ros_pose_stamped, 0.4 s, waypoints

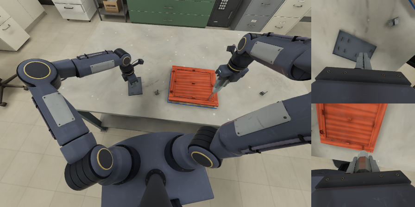R 336 -390 202, 0 1 -100, -2 -100 -1, 34. L 513 51 60, -1 -12 -99, -95 -31 5, 2. Base. Camera 35 -10 691, 45 -7 -89, -16 -99 0
right_pose: {position: {x: 0.3359, y: -0.3900, z: 0.2023}, orientation: {x: -1.000, y: 0.008, z: 0.000, w: 0.004}}
right_gripper: {position: 0.0340}
left_pose: {position: {x: 0.5132, y: 0.0511, z: 0.0604}, orientation: {x: 0.809, y: -0.585, z: 0.033, w: 0.052}}
left_gripper: {position: 0.0018}
base: {forward: 0.0000, left: 0.0000, turn_left: 0.000}

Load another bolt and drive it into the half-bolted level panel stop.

right_pose: {position: {x: 0.3339, y: -0.3908, z: 0.1993}, orientation: {x: -1.000, y: 0.008, z: 0.000, w: 0.003}}
right_gripper: {position: 0.0010}
left_pose: {position: {x: 0.5210, y: 0.0214, z: 0.0650}, orientation: {x: 0.913, y: -0.370, z: 0.061, w: 0.161}}
left_gripper: {position: 0.0000}
base: {forward: -0.0001, left: 0.0000, turn_left: 0.000}
